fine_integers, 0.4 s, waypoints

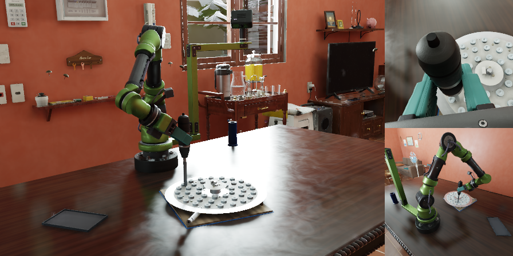R 305 -90 942, 8 79 -61, 100 -10 0, 36. Camera 1256 -786 1228, -77 60 -21, 62 79 -3
30542,-8968,94179,-17710,-16032,-8668,3619

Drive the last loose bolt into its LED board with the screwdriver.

30542,-8968,93979,-17697,-15989,-8674,2656
